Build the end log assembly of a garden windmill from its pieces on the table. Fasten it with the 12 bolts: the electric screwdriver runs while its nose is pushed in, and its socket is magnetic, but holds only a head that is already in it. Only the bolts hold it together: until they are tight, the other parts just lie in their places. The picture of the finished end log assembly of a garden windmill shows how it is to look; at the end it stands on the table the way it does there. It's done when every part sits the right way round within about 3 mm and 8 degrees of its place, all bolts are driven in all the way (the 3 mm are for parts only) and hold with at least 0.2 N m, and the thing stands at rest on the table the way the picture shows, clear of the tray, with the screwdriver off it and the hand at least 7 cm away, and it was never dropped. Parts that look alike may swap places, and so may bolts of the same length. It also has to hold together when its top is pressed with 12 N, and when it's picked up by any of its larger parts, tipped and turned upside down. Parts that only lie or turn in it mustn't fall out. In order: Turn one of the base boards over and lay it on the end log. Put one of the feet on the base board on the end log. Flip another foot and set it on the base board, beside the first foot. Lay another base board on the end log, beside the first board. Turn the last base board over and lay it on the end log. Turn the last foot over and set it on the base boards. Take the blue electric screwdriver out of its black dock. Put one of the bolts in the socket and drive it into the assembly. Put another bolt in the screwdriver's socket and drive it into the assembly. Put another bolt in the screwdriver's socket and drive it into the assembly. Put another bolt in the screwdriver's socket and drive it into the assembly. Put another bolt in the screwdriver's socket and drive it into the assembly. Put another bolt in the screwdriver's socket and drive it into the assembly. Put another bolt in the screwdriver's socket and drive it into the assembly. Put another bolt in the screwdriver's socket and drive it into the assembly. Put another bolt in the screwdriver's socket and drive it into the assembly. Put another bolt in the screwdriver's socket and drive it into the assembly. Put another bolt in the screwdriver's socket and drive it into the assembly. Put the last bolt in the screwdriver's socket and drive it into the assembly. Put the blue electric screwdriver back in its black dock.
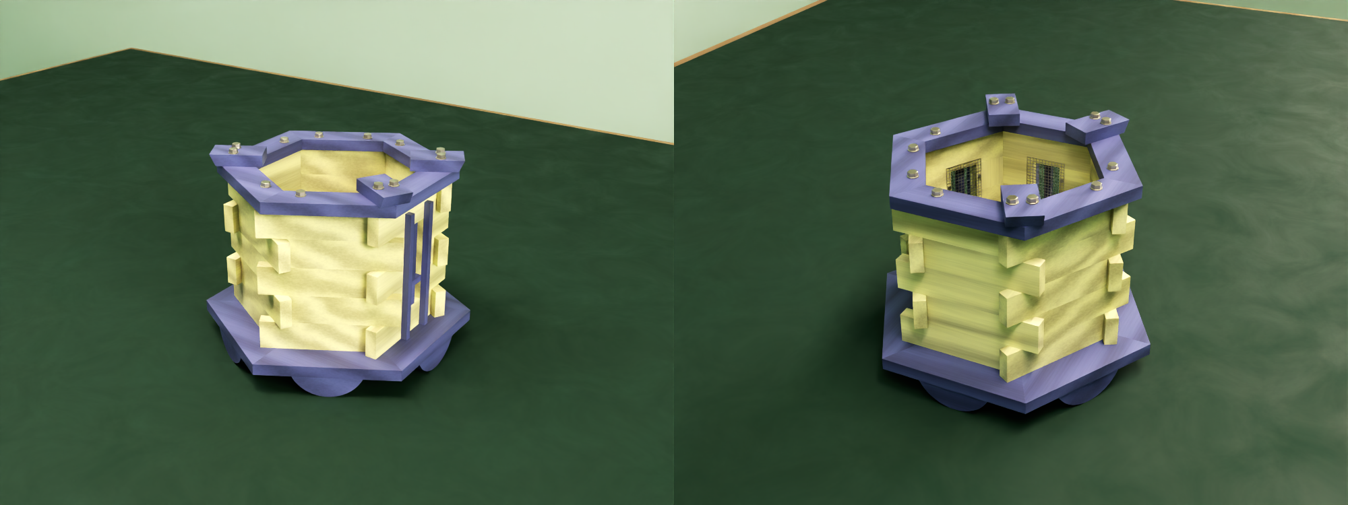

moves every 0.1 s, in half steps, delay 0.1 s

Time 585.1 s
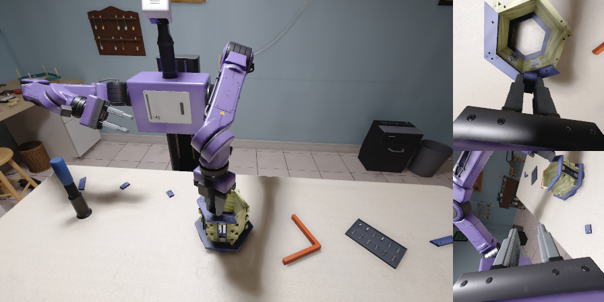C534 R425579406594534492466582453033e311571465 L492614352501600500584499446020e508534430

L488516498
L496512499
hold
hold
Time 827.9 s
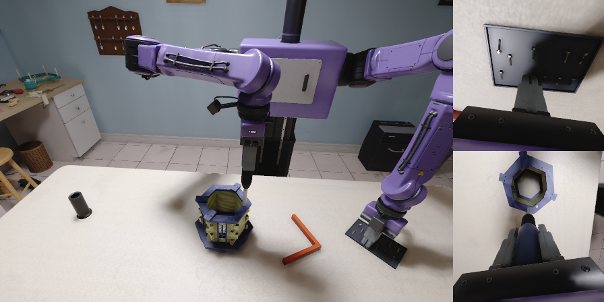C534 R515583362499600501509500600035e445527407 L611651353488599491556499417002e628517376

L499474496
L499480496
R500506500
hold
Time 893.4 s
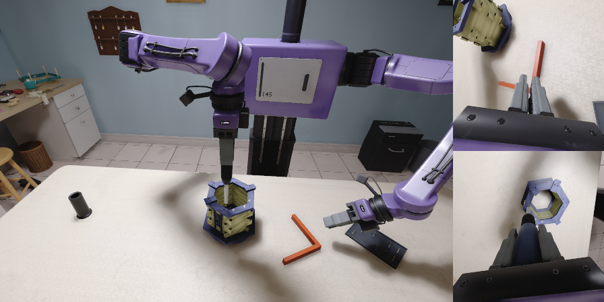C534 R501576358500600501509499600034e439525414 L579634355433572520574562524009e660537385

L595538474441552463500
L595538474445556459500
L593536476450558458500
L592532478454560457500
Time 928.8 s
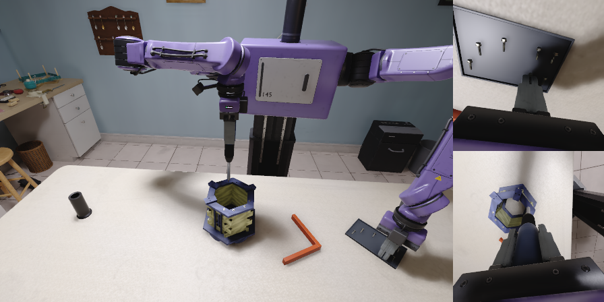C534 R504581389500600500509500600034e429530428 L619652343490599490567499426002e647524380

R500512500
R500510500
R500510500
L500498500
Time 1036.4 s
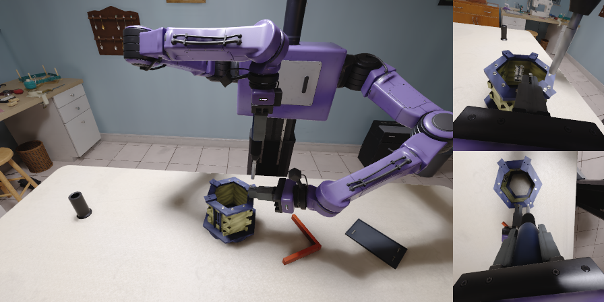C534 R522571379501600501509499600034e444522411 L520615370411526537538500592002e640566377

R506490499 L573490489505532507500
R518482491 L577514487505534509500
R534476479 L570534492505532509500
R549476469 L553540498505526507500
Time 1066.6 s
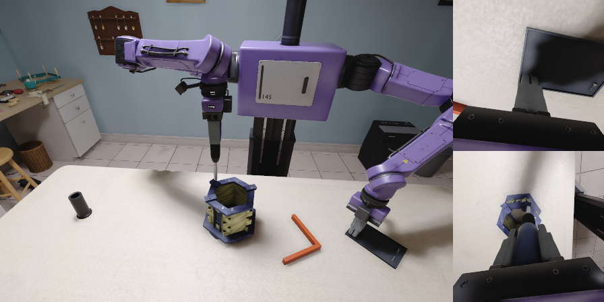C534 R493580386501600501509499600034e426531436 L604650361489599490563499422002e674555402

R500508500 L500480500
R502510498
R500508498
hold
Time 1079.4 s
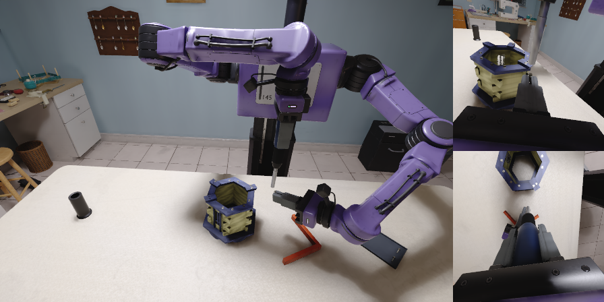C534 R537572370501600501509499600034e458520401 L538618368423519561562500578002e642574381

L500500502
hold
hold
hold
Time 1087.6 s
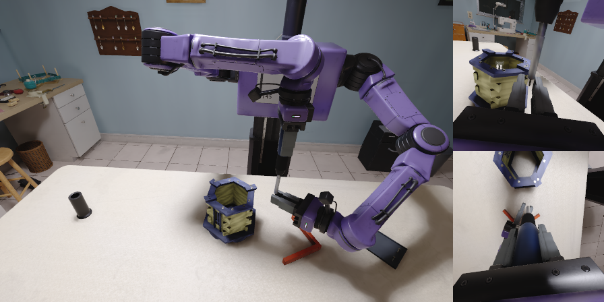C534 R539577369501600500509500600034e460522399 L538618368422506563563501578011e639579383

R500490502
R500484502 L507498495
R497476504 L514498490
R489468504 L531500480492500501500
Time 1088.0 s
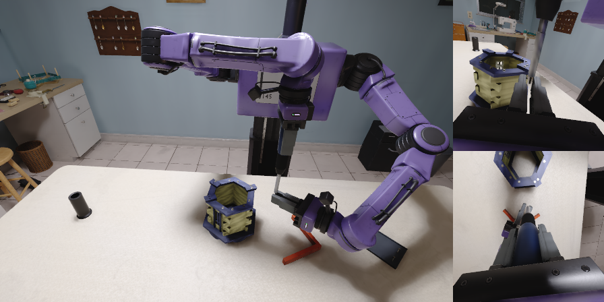C534 R539576369501600500509500600034e459522400 L538618368422506563563501578011e639579383

R474466510 L549506471480500501500
R451472519e457498530 L570518466460502500500
R429482528 L584532464439504499500
R410492533 L592540467423508498500
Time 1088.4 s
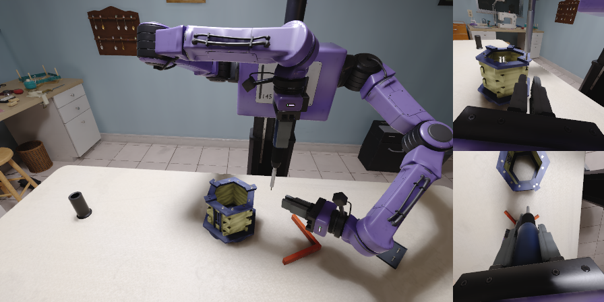C534 R534571371501600500508500600034e457520402 L546619363422514561563511577011e642576383

R398498533 L596542468415512499500e565468524
R392502534 L600544469411518499500
R389502538 L602544467411524497497
R391502538 L606546468412530493505
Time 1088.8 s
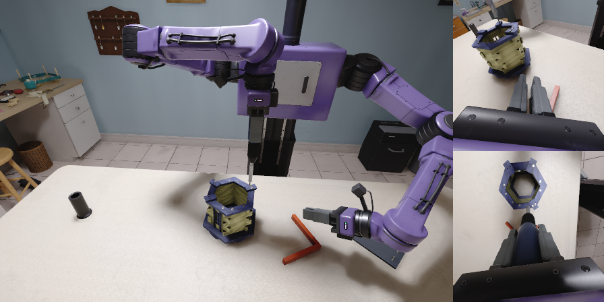C534 R518571376502600500509500600034e443522412 L562626358426542553568544559011e653571386

R393500536 L606546466415534489500e554474532
R400500531 L606546466417538485500
R413502527 L604546465422542484500
R434508520 L607544464424546480500
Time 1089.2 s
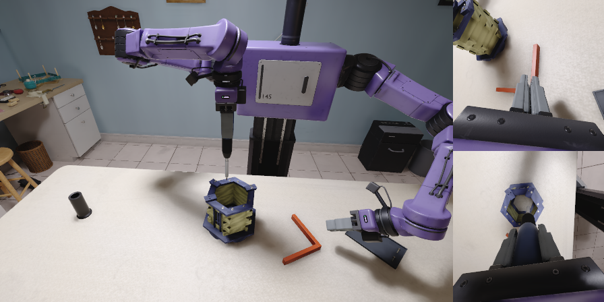C534 R500572382502600500509500600034e431525427 L579633353439569538578559518006e662566392

R455512515 L609544464426550479500
R474514510 L611542462429554473500e535484534
R489512506 L613538461434558472500
R498508502 L613536463438560466500
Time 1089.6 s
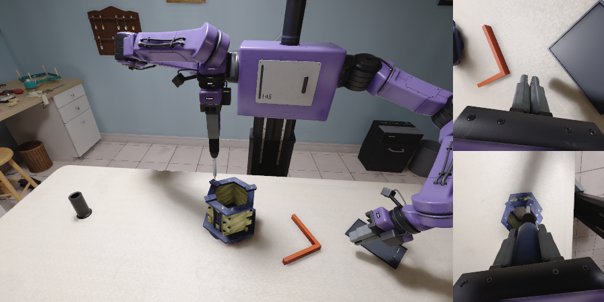C534 R493574384501600500509500600034e426528435 L597640347457588520583547471006e669563397

L613536465443558465500
R500500500 L604532469451554464500
L591524475458550467500
L567516482470538473500e515498521
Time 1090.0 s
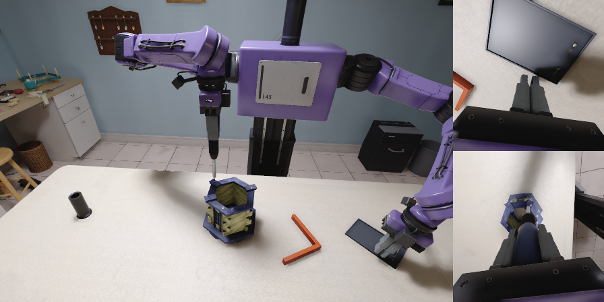C534 R492575384501600500509500600034e426529436 L615646342479598500574516434006e673560402

L547510487479526481500
L526506492488514488500
hold
hold
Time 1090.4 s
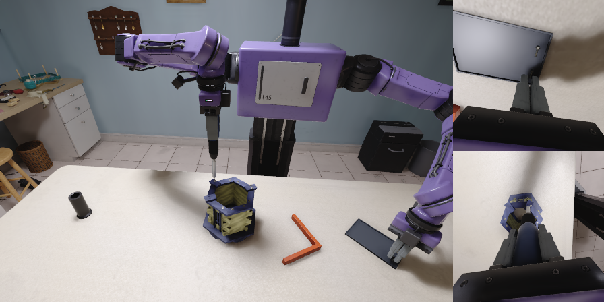C534 R492575384501600500509499600034e426529436 L623648339489599491563500423006e676560405

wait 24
R500500500 L500502500
R500504502 L498506498
R498508502 L496512497
R495510503 L496514497
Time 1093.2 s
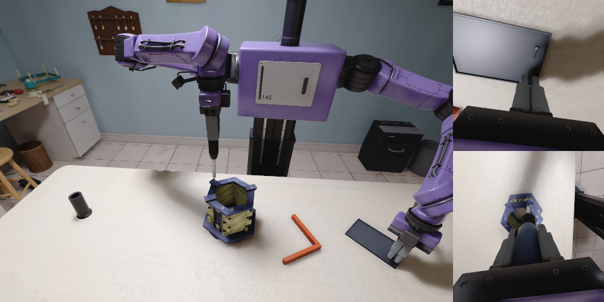C534 R492575384501600500509500600034e426529436 L623648339489599490563499422006e675560405

R496510501 L496514497
R496510501 L498514498
R498508502
R500506500 L500508500
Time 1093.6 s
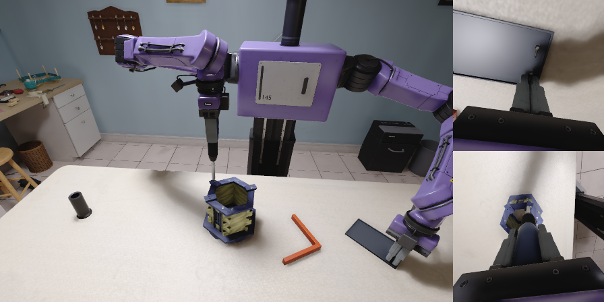C534 R492577384501600500509499600034e426530437 L622651339489599490563499422006e674561404

R502504500
R502502500
hold
hold
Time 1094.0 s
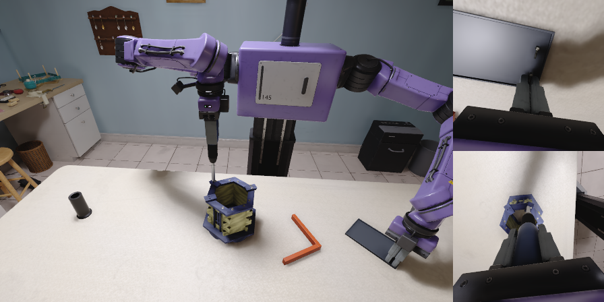C534 R492579384501600500509500600034e426531437 L622652339489599490563499422006e674561403

hold
hold
hold
hold
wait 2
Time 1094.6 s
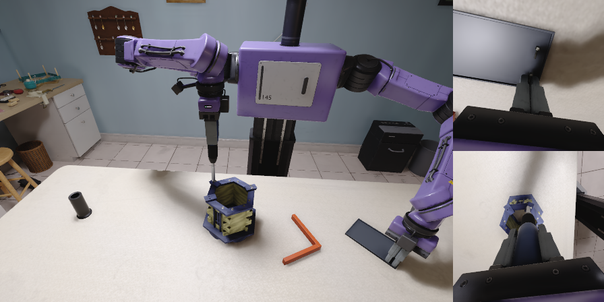C534 R492579384501600500509500600034e426531437 L622652339489599490563499422006e674561403

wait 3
L500500500500500500497
hold
L500500500
hold
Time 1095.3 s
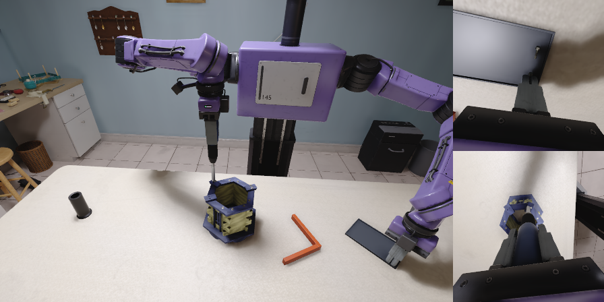C534 R492579384501600500509500600034e426531437 L622652339489599490563499422002e674561403

hold
hold
L500500500500500500508
hold
hold
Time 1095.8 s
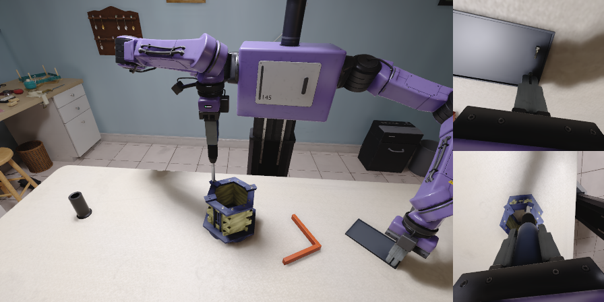C534 R492579384501600500509500600034e426531437 L622652339489599490563499422002e674561403

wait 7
L500500500500500500505
hold
hold
L500494500
L500486500
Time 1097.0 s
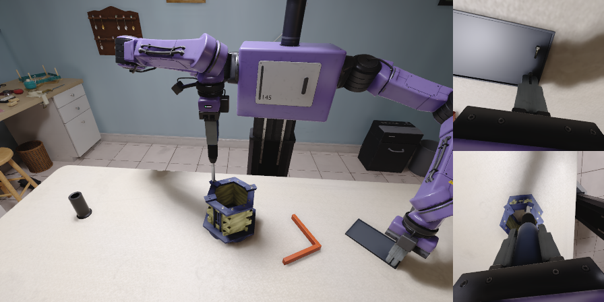C534 R492579384501600500509500600034e426531437 L622652339489599490563499422002e674561403

L500478500
L500470500
L500474500
hold
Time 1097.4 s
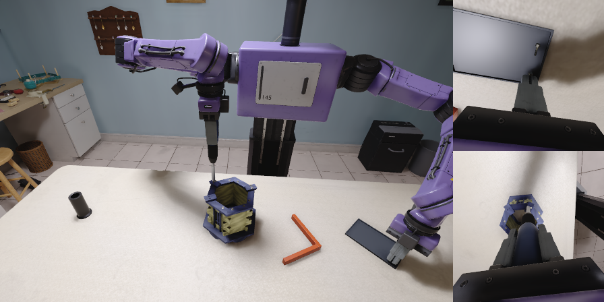C534 R492579384501600500509500600034e426531437 L622649339489599490563499422002e675560404

hold
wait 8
L502498500
hold
hold
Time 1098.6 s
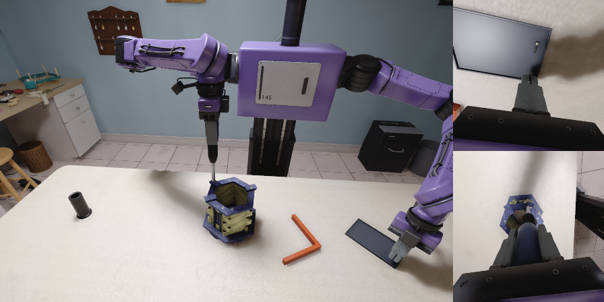C534 R492579384501600500509500600034e426531437 L622647339489599490563499422002e675560404

hold
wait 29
R500500500
R500502500
R502504500
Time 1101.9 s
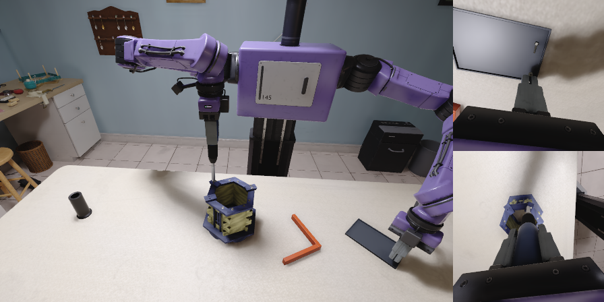C534 R492579384501600500509500600034e426531437 L622647339489599490563499422002e675559404

R502506500
R502508500
R502510500
R502508500
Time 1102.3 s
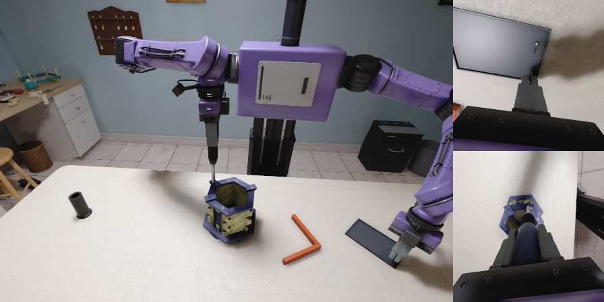C534 R492580384501600500509499600034e426531436 L622647339489599490563499422002e675559404

R502510500
hold
hold
R500506498
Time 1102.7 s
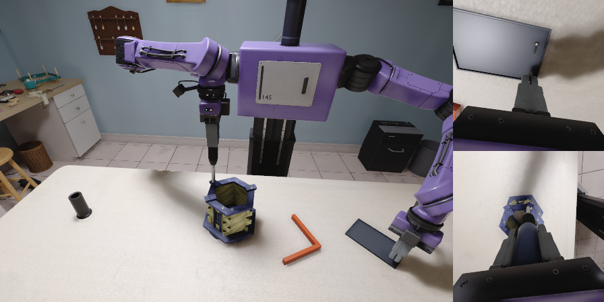C534 R492581384500600500509500600034e426531436 L622647339489599490563499422002e675559404

hold
R500506498
hold
hold
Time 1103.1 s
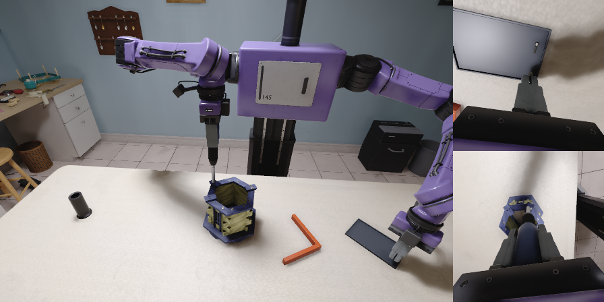C534 R492581384500600501509499600034e426531436 L622647339489599490563499422002e675559404

R500506500
hold
R500506500498500498500
hold
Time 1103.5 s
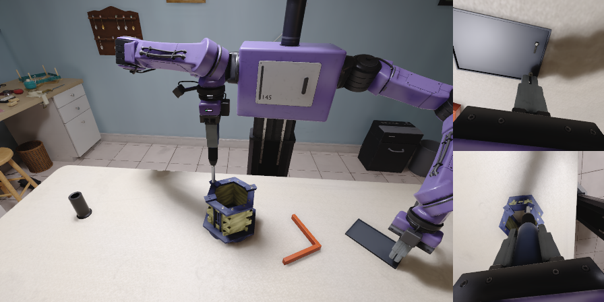C534 R492581384500600500509500600034e426531436 L622646339489599490563499422002e675559404

hold
hold
hold
hold
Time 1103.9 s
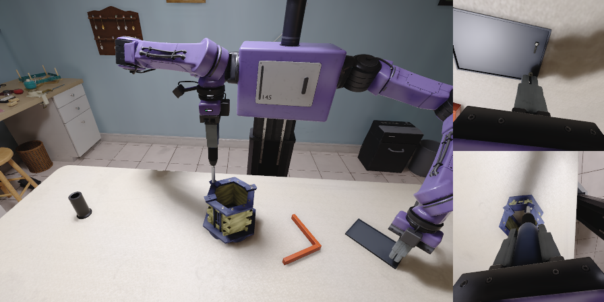C534 R492581384500600500509500600034e426531436 L622646339489599490563499422002e675559404

L494498501502498502500
L483488507503492505500
L463474515508482511500
L438454523515470519500
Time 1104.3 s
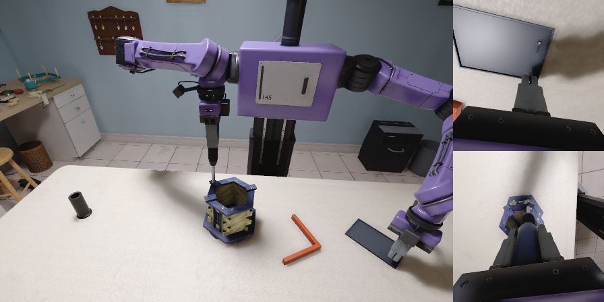C534 R492581384500600500509500600034e426531436 L620646339488599491565501424002e675559404

L415440528522458526500e497496495
R502504500 L400432533528450531500
L395432537533446533500
L395434537538444532500
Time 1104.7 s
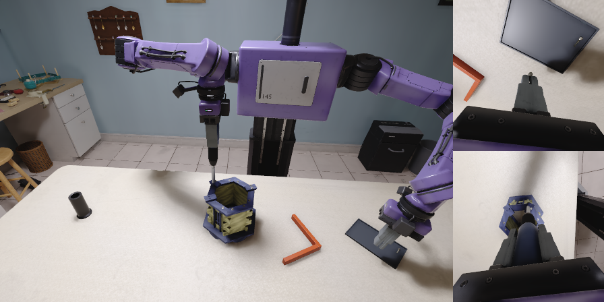C534 R492581384500600500509500600034e426531436 L607636344475597498580519442002e675558404

L391434536540444532500
L386434533544446531500
R500504500 L379436534548446530500e478506472
L379440534552446528500
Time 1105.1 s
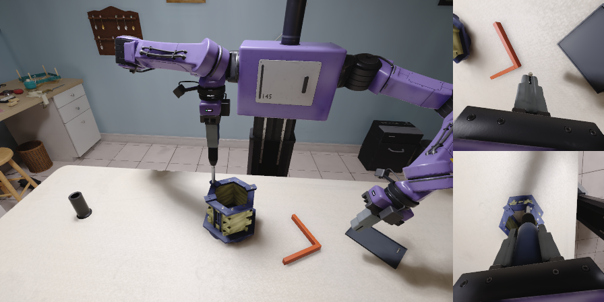C534 R492581384500600500509500600034e426531436 L589625349457590509587544477002e673557401

L379446536557446527500
L377452538561448525500
L375456538563450524500e463520464
R502504498 L375462540567452522500
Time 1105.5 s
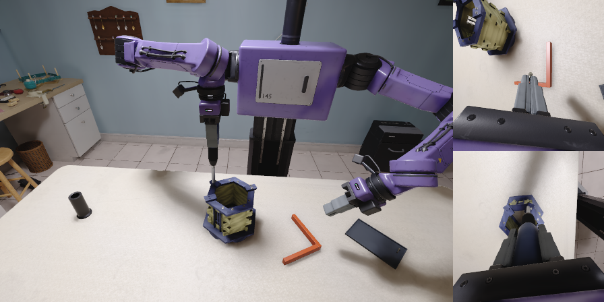C534 R492581385500600500509500600034e426531436 L569616355440578520580557520002e668558395

R500504498 L375470540570454521500
L375472538572458519500e449532466
L377478536574460517500
L377482538577464516500
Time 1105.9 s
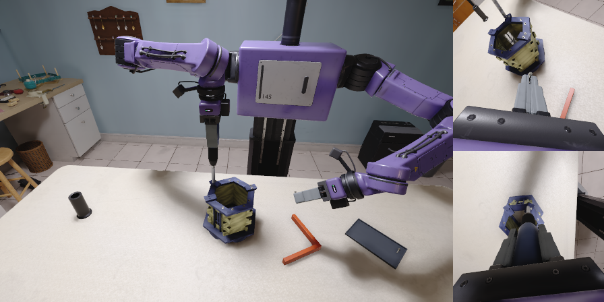C534 R492581384500600500509500600034e426531436 L549611361426560531564548560002e661562389

L379490536577468512500e434550472
L385498537573474511500
L398504533568480508500
L419512528555484508500
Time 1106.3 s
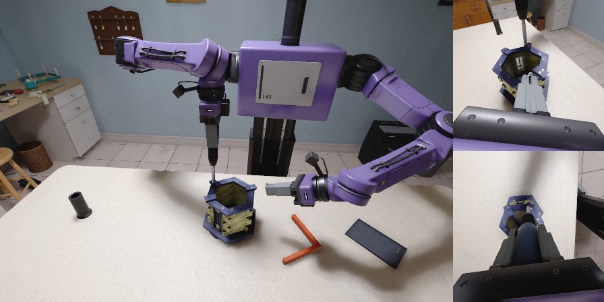C534 R492581384500600500509500600034e426531436 L529610367416539539549520585002e650570383

R502504498 L440522521542488506500
L466534513524492504500
L483538506512496502500
R502506498 L494534499
